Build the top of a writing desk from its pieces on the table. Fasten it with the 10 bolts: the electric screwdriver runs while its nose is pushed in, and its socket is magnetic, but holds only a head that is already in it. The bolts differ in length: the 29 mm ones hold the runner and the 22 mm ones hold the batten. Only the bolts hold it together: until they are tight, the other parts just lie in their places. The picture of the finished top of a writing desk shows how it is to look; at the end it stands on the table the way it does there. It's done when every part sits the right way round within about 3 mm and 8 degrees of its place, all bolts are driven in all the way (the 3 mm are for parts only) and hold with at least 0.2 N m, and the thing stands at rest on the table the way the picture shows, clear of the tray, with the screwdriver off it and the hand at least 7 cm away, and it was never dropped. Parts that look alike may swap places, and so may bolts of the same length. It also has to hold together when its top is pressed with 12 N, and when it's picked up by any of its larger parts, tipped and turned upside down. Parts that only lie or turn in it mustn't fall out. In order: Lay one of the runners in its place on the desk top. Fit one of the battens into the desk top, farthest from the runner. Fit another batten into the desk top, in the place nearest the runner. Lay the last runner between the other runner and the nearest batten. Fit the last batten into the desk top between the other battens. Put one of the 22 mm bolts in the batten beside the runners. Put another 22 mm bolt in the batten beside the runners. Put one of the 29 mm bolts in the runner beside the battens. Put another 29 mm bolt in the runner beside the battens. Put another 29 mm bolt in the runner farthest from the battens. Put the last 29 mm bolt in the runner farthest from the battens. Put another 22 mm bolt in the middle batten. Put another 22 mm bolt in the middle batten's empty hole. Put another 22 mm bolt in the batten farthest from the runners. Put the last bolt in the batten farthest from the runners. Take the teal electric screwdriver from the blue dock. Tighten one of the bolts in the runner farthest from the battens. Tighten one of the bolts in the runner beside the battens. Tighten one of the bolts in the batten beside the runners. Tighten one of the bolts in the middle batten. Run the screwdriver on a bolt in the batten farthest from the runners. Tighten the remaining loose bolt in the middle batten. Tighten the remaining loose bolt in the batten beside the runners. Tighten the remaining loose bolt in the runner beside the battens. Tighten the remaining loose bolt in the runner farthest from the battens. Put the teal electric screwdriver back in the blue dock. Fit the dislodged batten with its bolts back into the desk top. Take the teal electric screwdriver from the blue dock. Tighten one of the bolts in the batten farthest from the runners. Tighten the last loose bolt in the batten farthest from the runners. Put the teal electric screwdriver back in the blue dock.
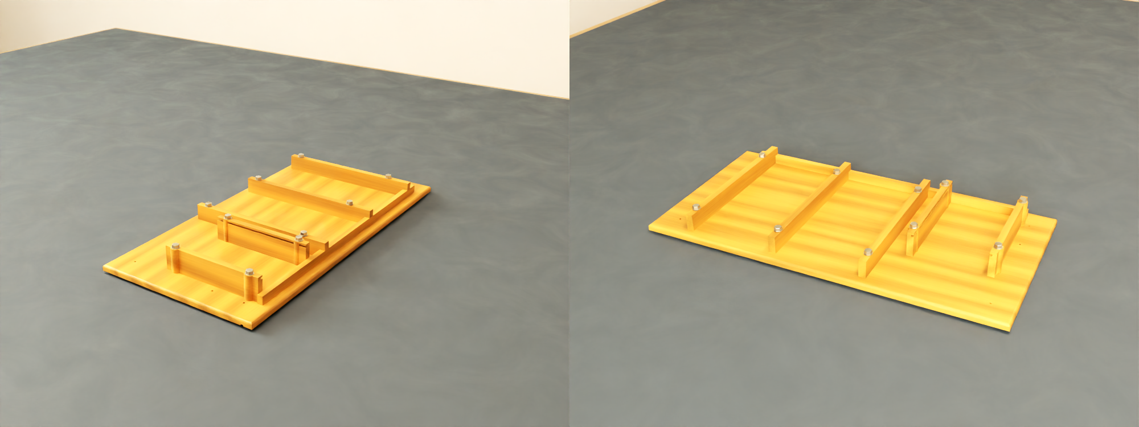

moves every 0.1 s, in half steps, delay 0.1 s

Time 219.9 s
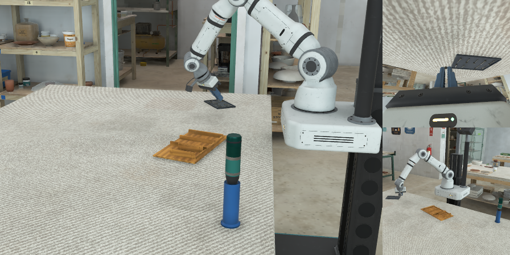C517 R533633774555578530442509581006e547514722

R479490393476490518500
R481494392476490518500
R485496390477488520500
R486498389477488520500
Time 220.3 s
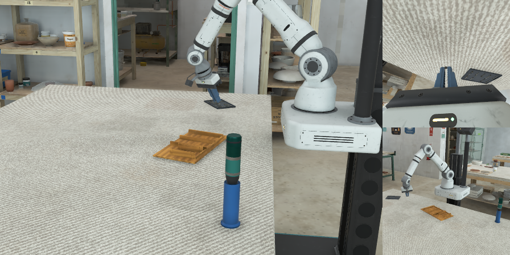C517 R529631748539590519433514573006e552500708

R484500388477488520500
R477502389477488520500
R477504389477488520500
R482506389477488520500
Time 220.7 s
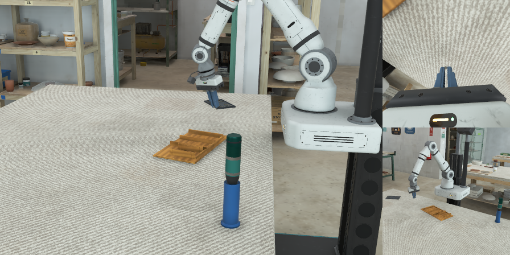C517 R525631724525597508425514564006e555494698

R482504389477488520500
R482500389477488520500
R479496388477488520500
R478496386477488520500
